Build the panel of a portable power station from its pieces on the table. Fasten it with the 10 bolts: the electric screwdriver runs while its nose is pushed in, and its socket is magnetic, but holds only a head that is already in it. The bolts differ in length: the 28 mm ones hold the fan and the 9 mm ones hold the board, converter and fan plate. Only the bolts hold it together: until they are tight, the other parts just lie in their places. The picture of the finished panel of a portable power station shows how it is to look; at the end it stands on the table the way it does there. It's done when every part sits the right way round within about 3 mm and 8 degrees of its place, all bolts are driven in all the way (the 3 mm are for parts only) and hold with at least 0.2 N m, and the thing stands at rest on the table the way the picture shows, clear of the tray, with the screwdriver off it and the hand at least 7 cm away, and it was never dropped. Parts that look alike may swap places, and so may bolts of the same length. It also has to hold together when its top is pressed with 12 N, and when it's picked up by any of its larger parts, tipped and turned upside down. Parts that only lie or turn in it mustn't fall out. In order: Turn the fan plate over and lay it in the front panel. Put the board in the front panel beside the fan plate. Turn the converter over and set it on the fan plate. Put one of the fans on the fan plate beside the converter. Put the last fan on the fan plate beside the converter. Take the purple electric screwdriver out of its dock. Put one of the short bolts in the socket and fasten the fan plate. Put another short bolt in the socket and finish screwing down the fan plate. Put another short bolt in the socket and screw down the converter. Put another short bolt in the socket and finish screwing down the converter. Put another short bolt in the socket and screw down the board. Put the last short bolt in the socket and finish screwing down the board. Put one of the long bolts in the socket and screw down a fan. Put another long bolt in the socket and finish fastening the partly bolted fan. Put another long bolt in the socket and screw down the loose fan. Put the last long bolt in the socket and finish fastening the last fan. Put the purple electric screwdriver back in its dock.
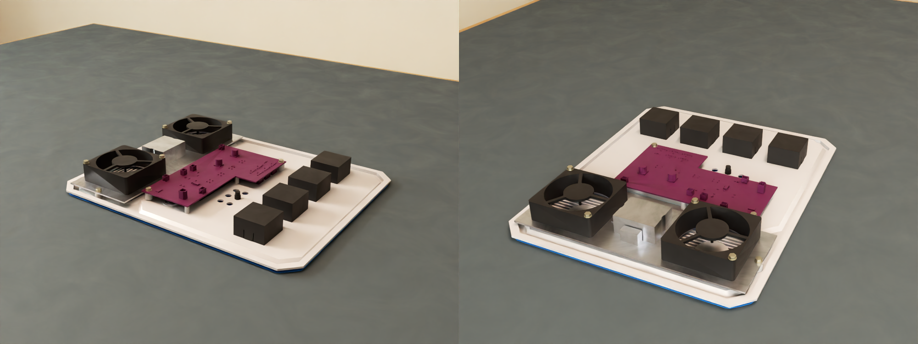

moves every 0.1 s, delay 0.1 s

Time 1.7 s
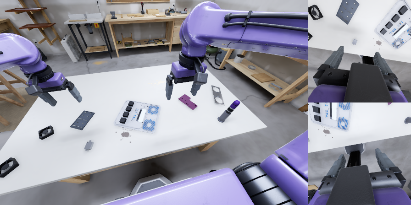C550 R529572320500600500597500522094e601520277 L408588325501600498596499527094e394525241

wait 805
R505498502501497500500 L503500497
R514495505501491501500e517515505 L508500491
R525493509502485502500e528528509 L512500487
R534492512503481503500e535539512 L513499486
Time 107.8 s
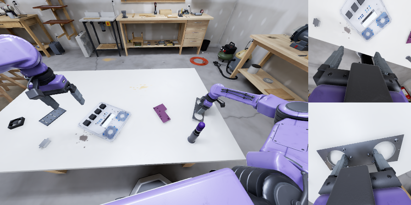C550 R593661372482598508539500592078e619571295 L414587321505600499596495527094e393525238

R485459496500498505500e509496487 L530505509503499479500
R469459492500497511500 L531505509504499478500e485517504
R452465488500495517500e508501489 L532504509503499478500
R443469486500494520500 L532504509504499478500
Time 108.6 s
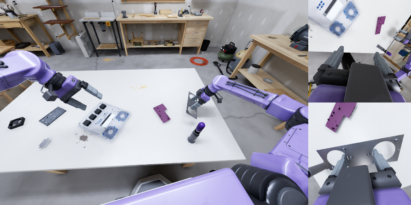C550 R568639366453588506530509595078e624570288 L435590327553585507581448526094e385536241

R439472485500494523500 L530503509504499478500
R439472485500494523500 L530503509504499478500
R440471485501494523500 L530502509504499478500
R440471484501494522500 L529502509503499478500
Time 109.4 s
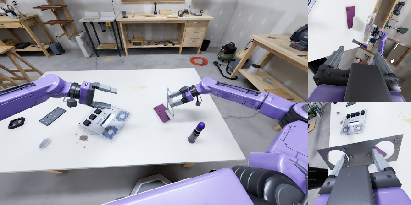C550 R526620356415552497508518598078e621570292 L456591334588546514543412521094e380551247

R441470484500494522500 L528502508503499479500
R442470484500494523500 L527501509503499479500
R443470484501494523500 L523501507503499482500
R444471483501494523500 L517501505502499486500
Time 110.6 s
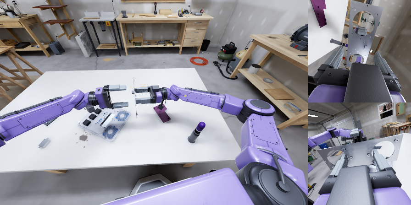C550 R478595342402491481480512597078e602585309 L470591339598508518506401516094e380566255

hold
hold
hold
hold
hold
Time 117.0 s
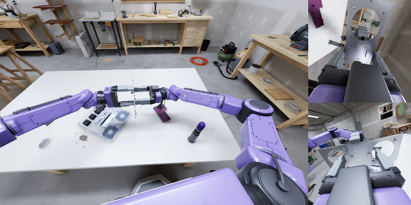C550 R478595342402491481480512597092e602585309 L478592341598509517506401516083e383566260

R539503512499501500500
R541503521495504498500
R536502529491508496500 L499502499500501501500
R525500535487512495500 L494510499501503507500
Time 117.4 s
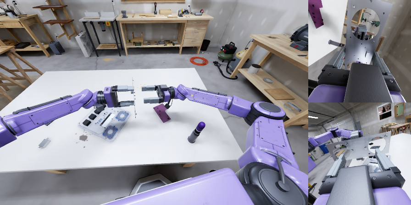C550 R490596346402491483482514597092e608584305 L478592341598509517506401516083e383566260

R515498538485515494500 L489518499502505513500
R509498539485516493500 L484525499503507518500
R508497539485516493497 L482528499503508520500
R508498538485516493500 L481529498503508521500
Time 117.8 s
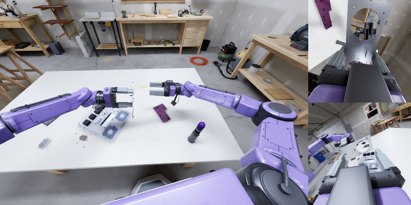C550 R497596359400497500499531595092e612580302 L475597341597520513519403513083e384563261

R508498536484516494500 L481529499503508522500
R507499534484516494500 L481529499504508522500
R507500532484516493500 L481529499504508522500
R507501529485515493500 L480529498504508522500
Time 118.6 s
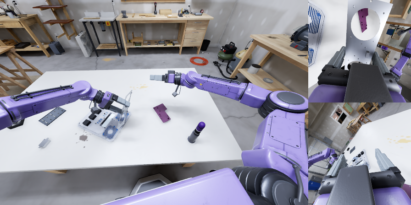C550 R502595381408520534539560570092e609567304 L462618339575566499566425497083e391552266

R508502519484516493500 L479527499504508521500
R508502517484516493500 L478527499504508522500
R509502516485516493500 L478527499503508522500
R509502514485515493500 L478526499503508522500e517490509
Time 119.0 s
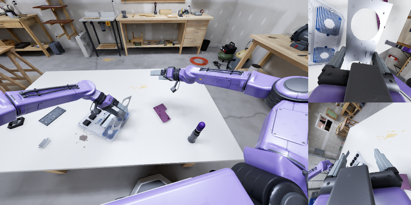C550 R505596388418535546556568548087e604553304 L455629339555583495582445487083e397547269

R509503512485515492500 L478526500503508521500
R509504511484516492500 L478525500504507521500
R509504509484516492500 L477525500504508521500
R509505507484516493500 L477526500504508522500
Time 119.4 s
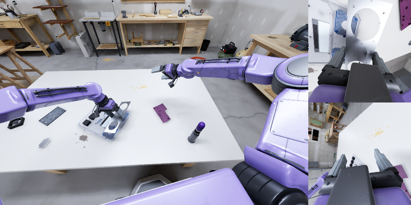C550 R508597392431551552568569523087e592537303 L447639338531595494592469477083e403544273

R509507505485516493500 L479527500504508521500
R509509504485516493500 L483529501503506518500
R509510503485515493500 L487529500502505513500
R508512501484515493500 L492528500
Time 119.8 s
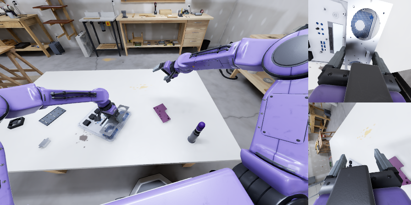C550 R511599395446566553576565496087e575525300 L439649338506600497594493467083e412542277

R508514499484516493500 L496523500501501503500
R508517496484516493500 L499514500
R508520494485516493500
R509522492485515493500
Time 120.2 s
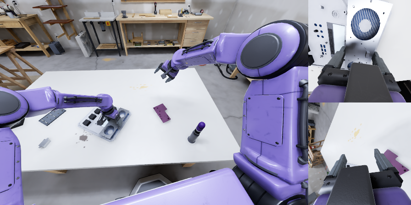C550 R514603395462580547577555469087e558522298 L437658338499600498594500465083e416545280

R509525490485515493500
R508527487484515493500
R508530485484516493500
R507533483484516493500
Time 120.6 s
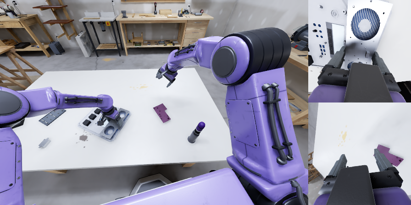C550 R517611392477590537574541446087e545525299 L437658338499600498594500465083e416545281

R507535481485516493500
R507536479484515493500
R507535479485515493500
R506535479484515493500
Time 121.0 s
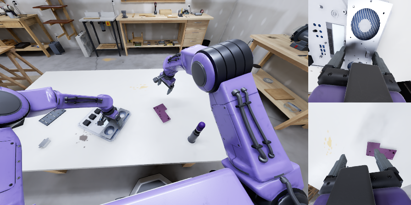C550 R519623386491597522564523426087e537531301 L438658338499600498594500465083e416545281

R506533480486514494500e496521512
R505526484489511495500
R504517490493507497500
R502508495496503498500
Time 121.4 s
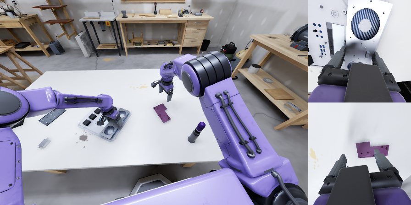C550 R521635379501600505551504414087e534538305 L438658338499600498594500465083e416545280

hold
hold
hold
hold
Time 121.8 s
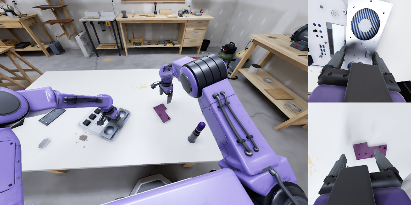C550 R521637378503600501549500413087e534540306 L438657338499600498594500465083e416545280

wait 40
L500502500
L500505499
L500507499
L500507499
L499506499
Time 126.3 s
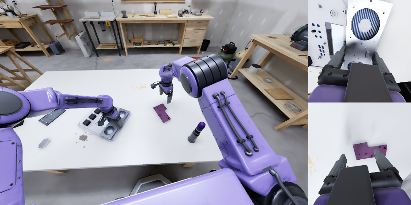C550 R521637378503600501549500413087e534540306 L438659338499600498594500465083e416546281

L499505500
L500504500
L500503500
L500503500
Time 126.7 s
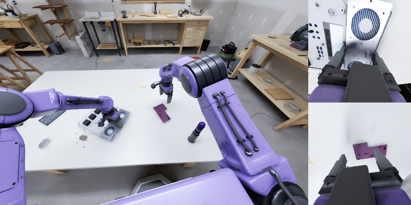C550 R521637378503600501549500413087e534540306 L437661338499600498594500465083e416547282

L500503500
L500503500
L500502500
hold
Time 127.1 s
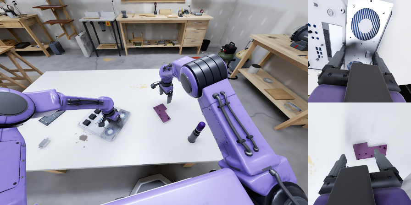C550 R521637378503600502549500413087e534540306 L437662338500600498594500465083e416548282

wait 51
L500502500500500500514
L500502500500500500508
hold
hold
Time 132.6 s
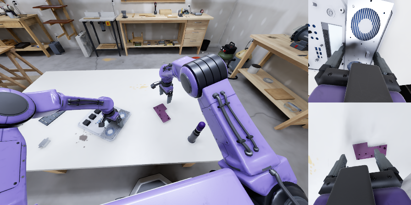C550 R521637378503600501549500413087e534540306 L437662338500600498594500465091e416548282

hold
R500506500 L500494500
R500515500 L500485500
R500527500 L500473500
R500535500 L500466500e494481488
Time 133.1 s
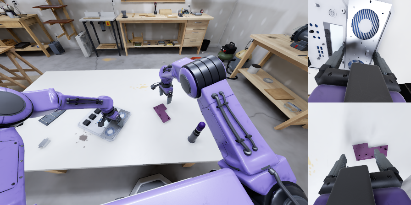C550 R521640378503600501549500413087e534541306 L437659338500600498594500465091e416547281

R500533500 L500466500
R500526499 L500471500
R500515500 L500482500
L500491500
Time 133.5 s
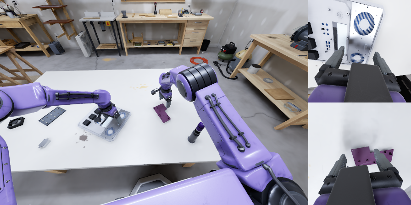C550 R521651378503600501549500413087e533548309 L437648338500600498594500465091e414540277

hold
R500500500
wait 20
R500502499500501500500
R499509498
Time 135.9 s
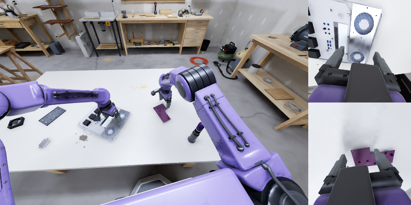C550 R521652378503600501549500413087e533549310 L437647338500600498594500465091e414539276

R499516497500501499500
R499520498
R499520499
R500516500
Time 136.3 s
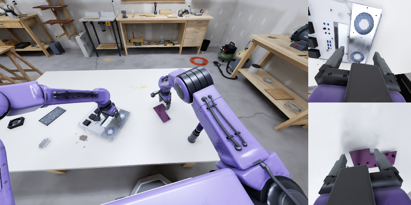C550 R521656377503600501548500412087e532552311 L437647338500600498594500465091e414539276

R500511500
R501506500
hold
hold
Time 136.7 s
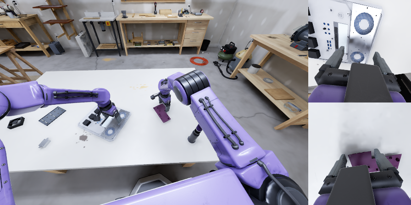C550 R521661377504600501548499412087e532555312 L437647338500600498594500465091e414539276

hold
R500499500500500500496
hold
R500500500500500500496
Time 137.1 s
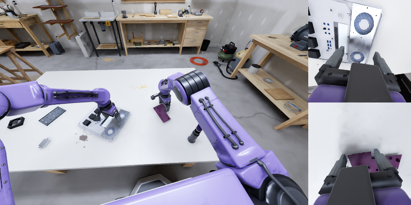C550 R521661377503600501548500412083e532555312 L437647338500600498594500465091e414539276

hold
R500500500500500500496
hold
R500500500500500500496
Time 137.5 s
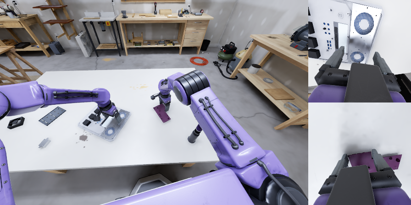C550 R521661377503600501548500412075e532555312 L437647338500600498594500465091e414539276

hold
R500500499500500500496
hold
R500500500500500500496
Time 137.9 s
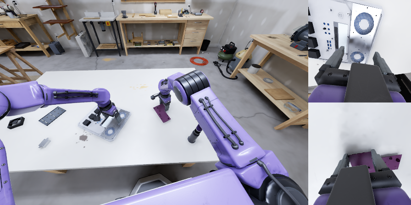C550 R521661377504600501548499412069e532555312 L437647338500600498594500465091e414539276

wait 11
R500499500 L500499500
R500494500 L500493499
R500487500 L500485499
R500476499500498500500 L500480499
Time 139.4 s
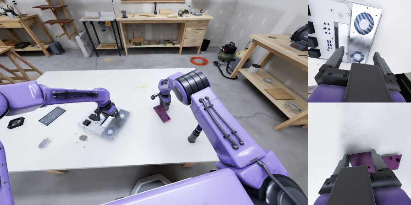C550 R521660377504600501548499412069e532555311 L437646338500600498594500465091e414539276

R501466498500497500500 L501480498
R502466495500491500500 L501486499
R504473492499485500500
R504483489499480500500 L500498500
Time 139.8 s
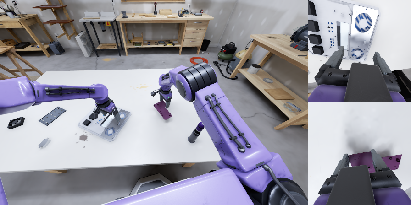C550 R522650376504600502553500415069e532547309 L438639338500600498594500465091e414535274

R504489489499478500500
R504493489499477500500
R505495488499477500500
R506497488499477500500
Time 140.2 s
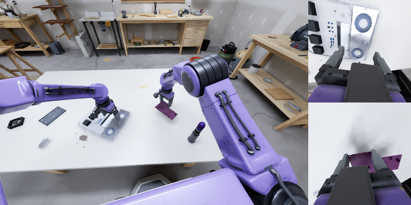C550 R523646372503600502574499433069e535540306 L438639338500600498594500465091e414535273

R505497489499478500500
R505497489499478500500
R504496489499478500500
R505496488499477500500
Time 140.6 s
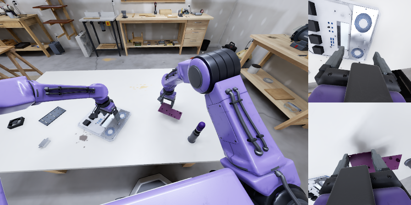C550 R525645368502600503590499456069e538536305 L438639338500600498594500465091e414535273

R505495488498477500500
R505496487498477500500
R505496488499478500500
R504497488499478500500
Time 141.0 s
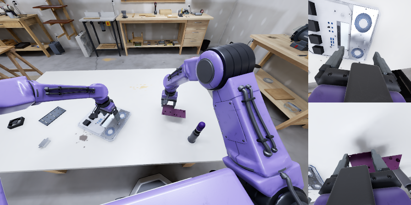C550 R527643364502600502599499483069e542533304 L438639338500600498594500465091e414535273

R505496489499478500500
R505496489499477500500
R505496489499477500500
R505496488499477500500
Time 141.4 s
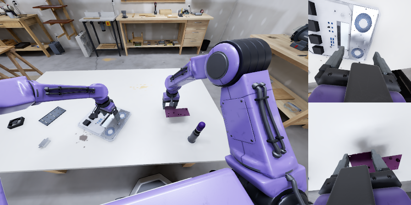C550 R529642360501600502599499511069e547529303 L438639338500600498594500465091e414535273

R505496488499478500500
R505496488499478500500
R505496488499478500500
R505496488499478500500
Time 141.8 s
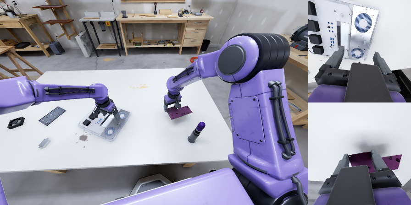C550 R531641356501600501592499538069e552527302 L438639338500600498594500465091e414535273

R504496488499477500500
R505496488499477500500
R505496489499477500500
R505496489499478500500
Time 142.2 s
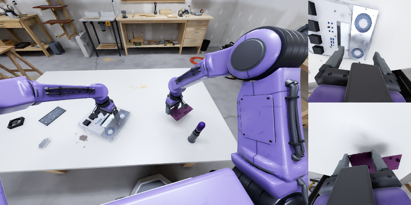C550 R533640352500600501578500563069e557524301 L438639338500600498594500465091e414535273

R505497488499478500500
R504497491500483500500
R503498493500488499500
R501499497500494499500
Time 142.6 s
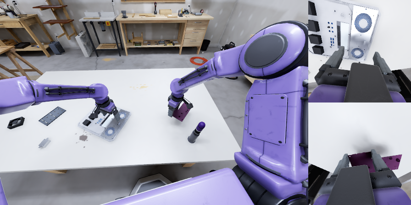C550 R535639348500600500560500580069e562523299 L438639338500600498594500465091e414535273

hold
hold
hold
R501499499500500500500
hold
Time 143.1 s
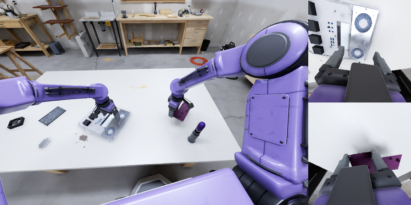C550 R535639348500600500557500582069e563523299 L438639338500600498594500465091e414535273

hold
R500500500
R499500500 L499500500 B500500502
R496500501500499500500 L497500498 B500500508
R492499502500498500500 L492500495500499500500 B500500517
